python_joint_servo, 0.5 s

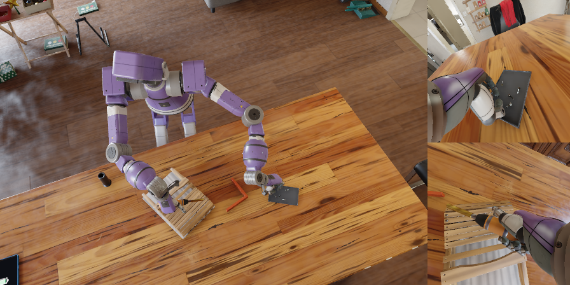R joints 89 5 -58 66 53 -95 47, 537 36 870, -55 7 -83, 83 8 -55, 0, tips 66 96 79, 21 31 75, 5 28 62, -11 27 54. L joints 81 58 -75 69 43 -88 142, 484 540 780, 18 11 -98, 50 -87 -1, 1, tips 18 -35 106, 19 -59 108, 7 -43 74, -10 -40 66. Torso joints 419. Base. Camera 1190 307 2397, -54 -4 -84, 5 100 -7
right.servo_j([1.554, 0.093, -1.008, 1.144, 0.933, -1.661, 0.812])
right.gripper.move(0.000)
right.move_thumb(0.066, 0.096, 0.079)
right.move_index(0.021, 0.031, 0.075)
right.move_middle(0.005, 0.028, 0.062)
right.move_ring(-0.011, 0.027, 0.054)
left.servo_j([1.408, 1.019, -1.301, 1.211, 0.758, -1.539, 2.474])
left.gripper.move(0.001)
left.move_thumb(0.018, -0.035, 0.106)
left.move_index(0.019, -0.059, 0.108)
left.move_middle(0.007, -0.043, 0.074)
left.move_ring(-0.010, -0.040, 0.066)
torso.move(0.419)
base.move(0.000, 0.000, 0.000)

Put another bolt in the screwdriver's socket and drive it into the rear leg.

right.servo_j([1.553, 0.094, -1.009, 1.152, 0.931, -1.662, 0.817])
right.move_thumb(0.064, 0.095, 0.080)
right.move_index(0.021, 0.031, 0.069)
right.move_middle(0.006, 0.030, 0.059)
right.move_ring(-0.011, 0.030, 0.050)
left.servo_j([1.407, 1.022, -1.300, 1.212, 0.759, -1.537, 2.474])
left.move_thumb(0.018, -0.036, 0.106)
left.move_index(0.018, -0.058, 0.108)
left.move_middle(0.007, -0.044, 0.074)
base.move(0.015, -0.034, 0.032)
